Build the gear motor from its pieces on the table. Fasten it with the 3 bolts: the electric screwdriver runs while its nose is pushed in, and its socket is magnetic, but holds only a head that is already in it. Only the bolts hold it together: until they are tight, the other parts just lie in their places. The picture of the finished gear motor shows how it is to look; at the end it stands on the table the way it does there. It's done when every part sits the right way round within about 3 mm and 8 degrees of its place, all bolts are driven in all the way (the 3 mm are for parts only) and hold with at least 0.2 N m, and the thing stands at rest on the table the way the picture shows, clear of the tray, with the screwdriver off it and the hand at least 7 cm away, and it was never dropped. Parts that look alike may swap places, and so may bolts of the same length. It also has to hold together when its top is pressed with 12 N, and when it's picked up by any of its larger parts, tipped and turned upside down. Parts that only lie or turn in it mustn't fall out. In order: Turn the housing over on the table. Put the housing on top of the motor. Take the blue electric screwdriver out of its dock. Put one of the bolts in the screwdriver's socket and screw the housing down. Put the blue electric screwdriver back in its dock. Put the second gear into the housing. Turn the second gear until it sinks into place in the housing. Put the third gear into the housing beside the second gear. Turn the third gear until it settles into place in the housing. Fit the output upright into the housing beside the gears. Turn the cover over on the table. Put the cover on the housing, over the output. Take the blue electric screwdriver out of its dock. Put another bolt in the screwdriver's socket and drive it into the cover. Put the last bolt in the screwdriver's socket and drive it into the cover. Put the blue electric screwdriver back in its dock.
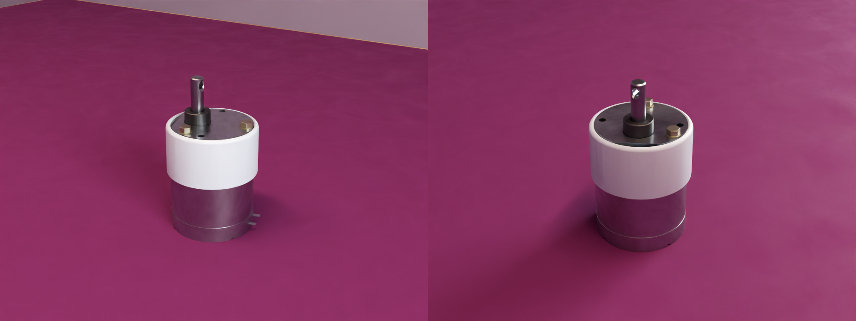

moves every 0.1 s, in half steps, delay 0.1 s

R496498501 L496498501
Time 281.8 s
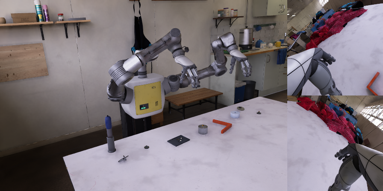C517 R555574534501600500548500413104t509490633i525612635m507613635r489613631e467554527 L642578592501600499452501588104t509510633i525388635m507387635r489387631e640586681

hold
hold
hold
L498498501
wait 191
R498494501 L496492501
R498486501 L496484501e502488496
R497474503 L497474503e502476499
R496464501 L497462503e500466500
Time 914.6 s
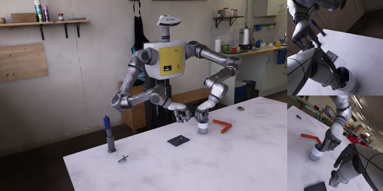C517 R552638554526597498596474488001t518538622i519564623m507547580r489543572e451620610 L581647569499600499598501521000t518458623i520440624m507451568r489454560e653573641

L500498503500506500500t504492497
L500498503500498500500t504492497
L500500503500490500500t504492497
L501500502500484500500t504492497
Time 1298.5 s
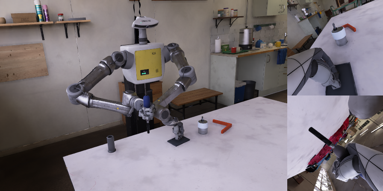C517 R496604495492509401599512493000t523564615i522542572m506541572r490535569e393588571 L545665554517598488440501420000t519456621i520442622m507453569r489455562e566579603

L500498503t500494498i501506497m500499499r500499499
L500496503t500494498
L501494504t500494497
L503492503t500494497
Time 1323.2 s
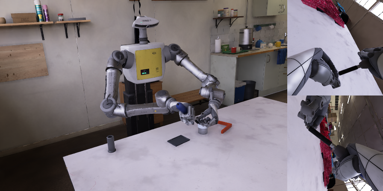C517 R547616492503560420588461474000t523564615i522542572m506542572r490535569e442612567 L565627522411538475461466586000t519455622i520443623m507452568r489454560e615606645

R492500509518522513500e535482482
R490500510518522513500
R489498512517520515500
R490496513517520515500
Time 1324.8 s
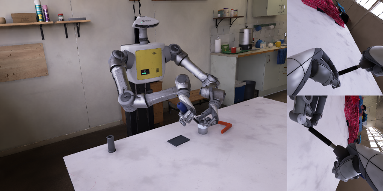C517 R537618501444575466564514424000t523564615i522542572m506542571r490534568e470602561 L566627522411538475461466586000t519455621i520443623m507452568r489454560e615606645

hold
R501498502
hold
Rr499512489
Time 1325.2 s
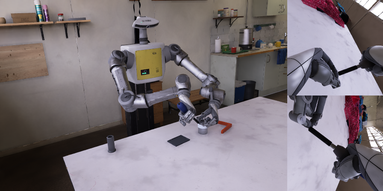C517 R537619501443575466564514424000t523564615i522542572m506542571r490534568e471602562 L566627522411538475461466586000t519455621i520443623m507452568r489454560e616606645

hold
Ri501505489
Li501506496
hold
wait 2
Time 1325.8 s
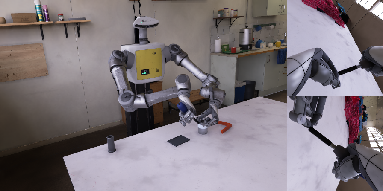C517 R537619501444575466564514424000t523564615i522542572m506542571r490534569e470602562 L566627522411538475461466586000t519455621i520443623m507452568r489454560e616606645

Rm500507490r498512490
hold
hold
hold
hold
hold
Rr499512489
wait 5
Rm501507490
Ri500505490
hold
hold
L497498503t501494498i501506497
Rm500507490 Lt501497499i501503499
Lt500501500i500499500
hold
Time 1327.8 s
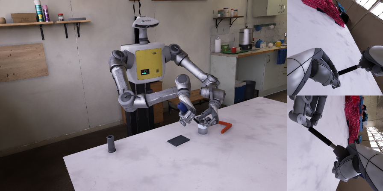C517 R537619501444575466564514424000t523564615i522542572m506542571r490535569e471602562 L566627522411538475461466586000t519455621i520443623m507452568r489454560e616606646

Lt500501500
Rm499507489 Lt500502500i500498500
Lt500503500i500497500
Lt499507500i499494500m500501502r500501502
Lt498510501i498493501m500501506r500501505
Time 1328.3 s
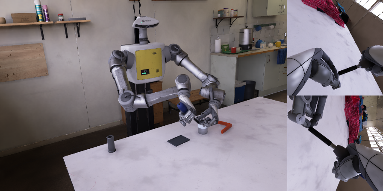C517 R538619501444575466564514424000t523564615i522542572m506541571r490535569e471602562 L565627522411538475461466586000t519457621i520441623m507452568r489454560e616606645

Ri501505490 Lt498510501m500502508r500501506
Lt499505501m500501508r500501506
L501502504t500501500i500499500m500500503r500501505
Rm500508490 L506506508t500498500m500500502r500501505
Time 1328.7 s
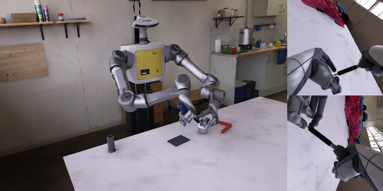C517 R538619501444575466564514424000t523564615i522542572m506541571r490535569e471602562 L565627522411538475461466586007t517467622i518434624m507454575r489455566e615606645

L511512514m500500502
L515518519
L515518516m500500502
L512514511m500499502
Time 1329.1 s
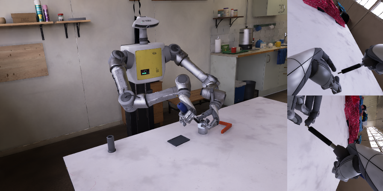C517 R538619501444575466564514424000t523564615i522542572m506542571r490535569e471602562 L568630524411538475461466586006t517466622i518433623m507454578r489456571e616608648

L506508508
hold
hold
hold
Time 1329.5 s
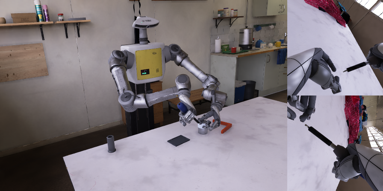C517 R538619501444575466564514424000t523564615i522542572m506542571r490535569e471602562 L569632526411538475461466586006t517465622i518433623m507453580r489456571e617608649

hold
hold
hold
hold
hold
hold
Ri500505490
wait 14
Rr499511488
hold
hold
